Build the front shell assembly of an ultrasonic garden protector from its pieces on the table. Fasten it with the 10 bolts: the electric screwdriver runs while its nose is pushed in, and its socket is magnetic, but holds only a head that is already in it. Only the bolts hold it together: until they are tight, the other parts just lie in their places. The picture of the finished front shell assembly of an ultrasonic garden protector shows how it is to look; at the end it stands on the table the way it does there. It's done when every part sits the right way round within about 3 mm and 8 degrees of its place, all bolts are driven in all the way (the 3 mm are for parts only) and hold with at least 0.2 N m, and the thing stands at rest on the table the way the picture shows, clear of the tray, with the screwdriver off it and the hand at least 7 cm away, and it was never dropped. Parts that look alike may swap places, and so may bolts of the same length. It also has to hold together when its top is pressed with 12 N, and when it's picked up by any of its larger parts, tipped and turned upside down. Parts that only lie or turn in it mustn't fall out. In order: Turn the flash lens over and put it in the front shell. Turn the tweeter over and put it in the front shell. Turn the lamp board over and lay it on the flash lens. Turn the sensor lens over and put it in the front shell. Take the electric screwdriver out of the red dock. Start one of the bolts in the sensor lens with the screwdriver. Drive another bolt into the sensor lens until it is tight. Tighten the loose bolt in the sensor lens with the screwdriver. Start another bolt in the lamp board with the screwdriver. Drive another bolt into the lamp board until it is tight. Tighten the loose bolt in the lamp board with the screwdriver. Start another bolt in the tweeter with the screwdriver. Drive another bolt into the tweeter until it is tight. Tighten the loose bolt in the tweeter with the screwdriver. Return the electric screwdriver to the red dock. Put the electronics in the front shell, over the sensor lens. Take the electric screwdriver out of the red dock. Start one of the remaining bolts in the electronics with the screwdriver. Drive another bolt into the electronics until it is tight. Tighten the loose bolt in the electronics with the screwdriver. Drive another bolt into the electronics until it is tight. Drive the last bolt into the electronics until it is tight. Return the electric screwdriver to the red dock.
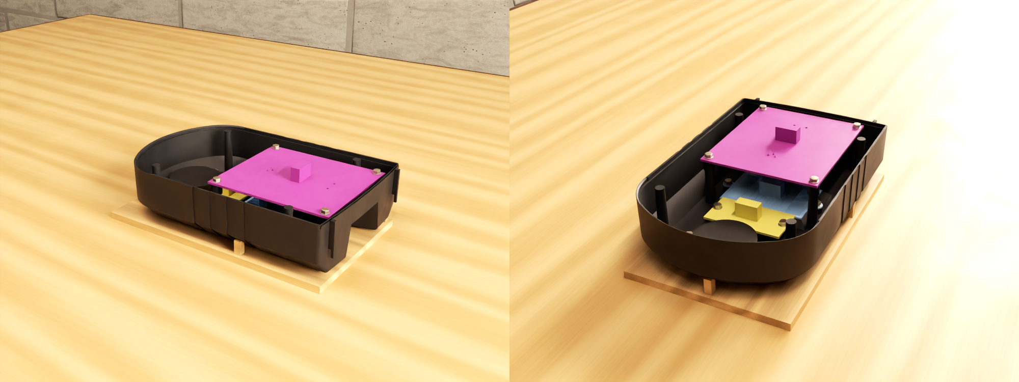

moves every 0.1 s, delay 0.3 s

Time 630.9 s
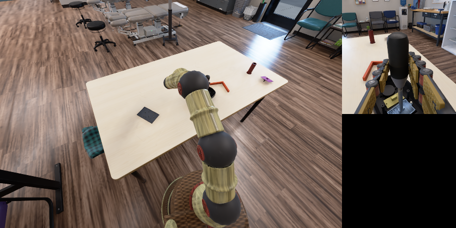C554 R562654428596520522522500402036e517577332

hold
hold
hold
hold
hold
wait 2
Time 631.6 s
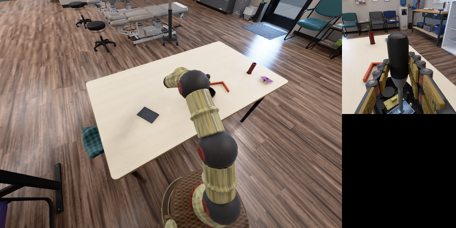C554 R562652428596520522522500402036e518576331

hold
hold
hold
hold
hold
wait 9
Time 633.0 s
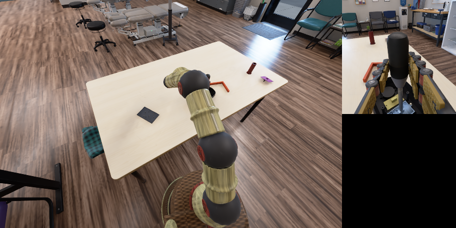C554 R562652428596520522522500402036e517576331

hold
hold
hold
hold
hold
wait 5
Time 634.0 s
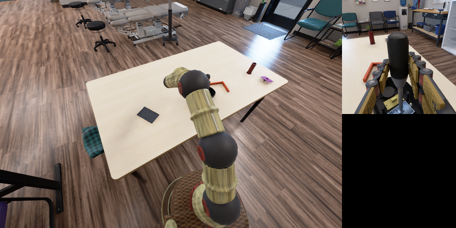C554 R562652428596520522522500402036e517576331

hold
hold
hold
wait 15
R500498500
R498498503
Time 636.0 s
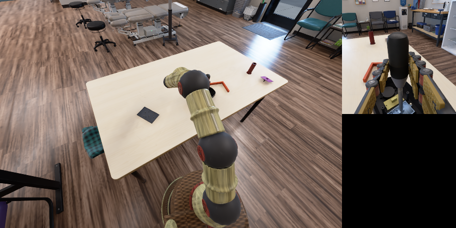C554 R562652428596520522522500402036e517576331

R494498507
R491498511
R490499512
R492499510
R495502506
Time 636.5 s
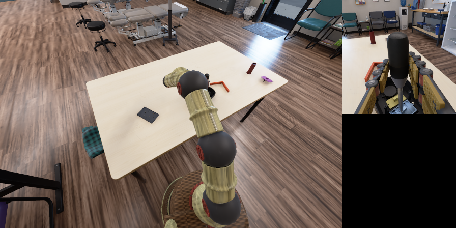C554 R560652430596520522522500402036e517577332

R498504503
R500506500
R501505500
hold
R501499499
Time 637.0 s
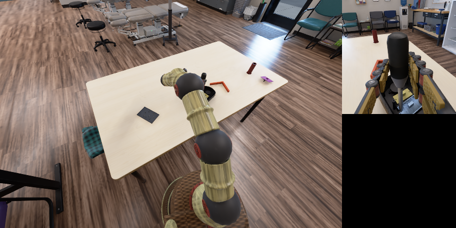C554 R556654434596520522522500402036e515582335

hold
hold
hold
R501498499
hold
hold
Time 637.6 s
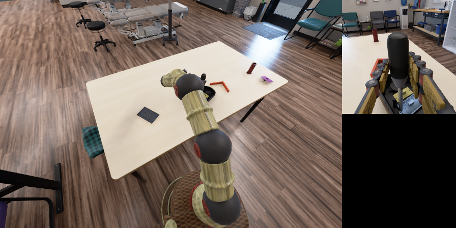C554 R556655435596520522522500402036e514583335

hold
hold
hold
hold
hold
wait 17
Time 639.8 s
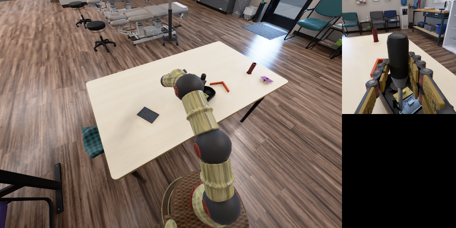C554 R556655435596520522522500402036e514583335

hold
hold
hold
hold
hold
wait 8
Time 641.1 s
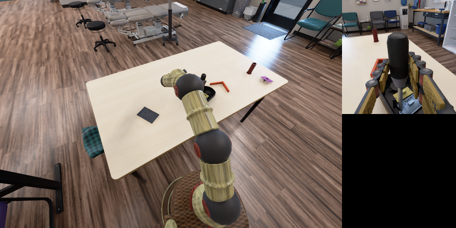C554 R556655435596520522522500402036e514583335

hold
hold
hold
hold
hold
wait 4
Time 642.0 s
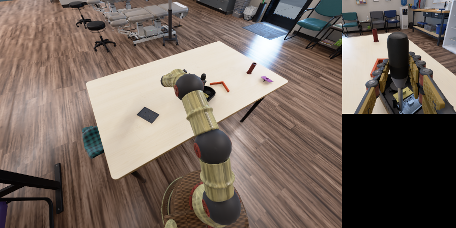C554 R556655435596520522522500402036e514583335

hold
hold
hold
hold
hold
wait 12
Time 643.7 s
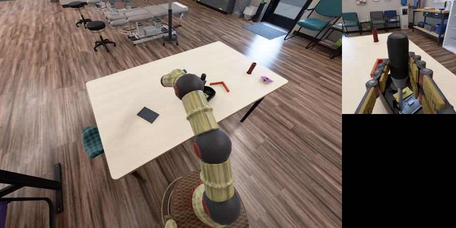C554 R556655435596520522522500402036e514583335

hold
hold
hold
hold
hold
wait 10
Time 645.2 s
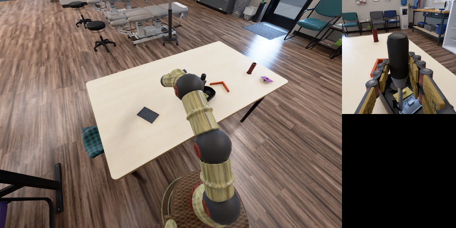C554 R556655435596520522522500402036e514583335

hold
hold
hold
hold
hold
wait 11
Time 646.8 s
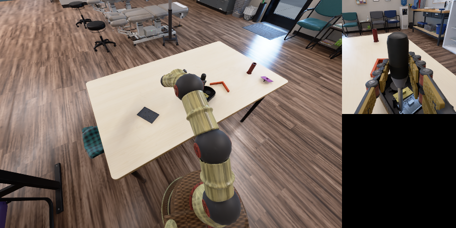C554 R556655435596520522522500402036e514583335

hold
hold
hold
hold
hold
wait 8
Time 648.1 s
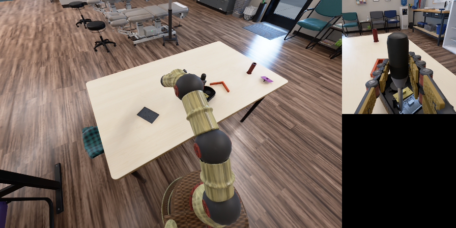C554 R556655435596520522522500402036e514583335

hold
hold
hold
hold
hold
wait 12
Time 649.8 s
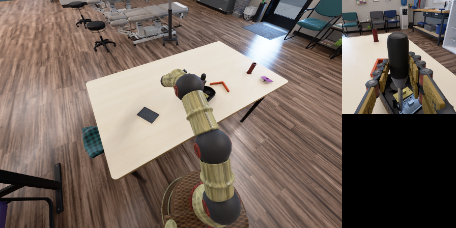C554 R556655435596520522522500402036e514583335

hold
hold
hold
hold
hold
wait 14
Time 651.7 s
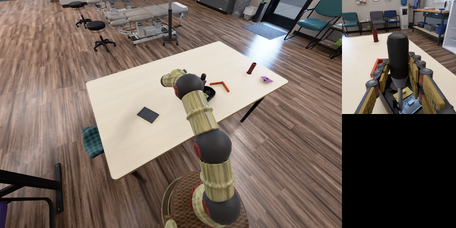C554 R556655435596520522522500402036e514583335

hold
hold
hold
hold
hold
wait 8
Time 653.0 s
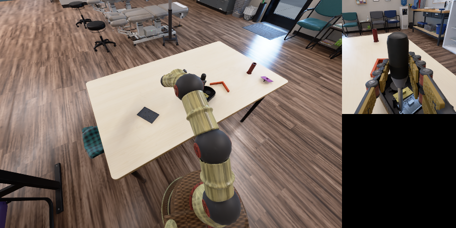C554 R556655435596520522522500402036e514583335

hold
hold
hold
hold
hold
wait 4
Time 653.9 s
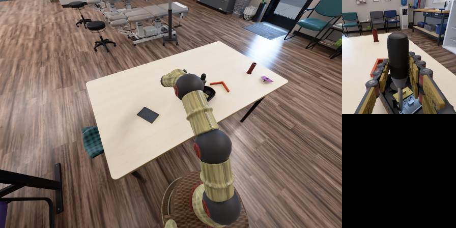C554 R556655435596520522522500402036e514583335

hold
hold
hold
hold
hold
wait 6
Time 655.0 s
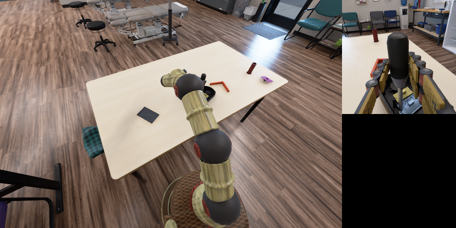C554 R556655435596520522522500402036e514583335

hold
hold
hold
hold
hold
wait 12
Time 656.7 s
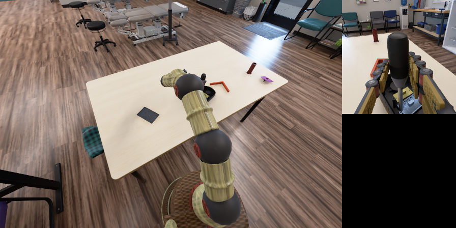C554 R556655435596520522522500402036e514583335

hold
hold
hold
hold
hold
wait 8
